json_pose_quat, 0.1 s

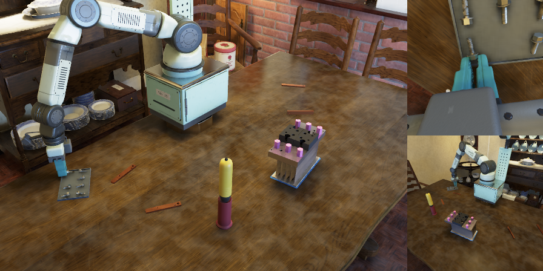R -66 -543 21, 0 0 -100, 84 -55 0, 10. Camera 1024 -1010 877, -57 61 -55, 73 68 0
{"arm": {"position": [-0.066, -0.543, 0.021], "rotation": [0.002, -0.879, -0.476, 0.000], "gripper": 0.010}}

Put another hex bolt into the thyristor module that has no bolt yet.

{"arm": {"position": [-0.063, -0.541, 0.042], "gripper": 0.000}}
